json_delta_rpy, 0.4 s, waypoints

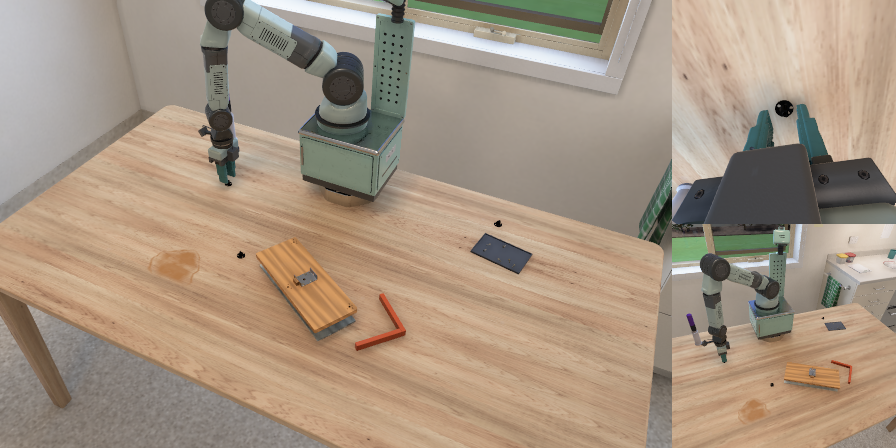R 160 -359 34, 0 0 -100, 100 -4 0, 30. Camera 1369 608 1160, -68 -32 -66, -44 90 1

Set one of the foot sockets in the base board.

{"arm": {"position": {"x": -0.3, "y": -0.9, "z": -3.3}, "rotation": {"roll": -0.2, "pitch": -0.1, "yaw": -0.1}, "grip": 0.24}}
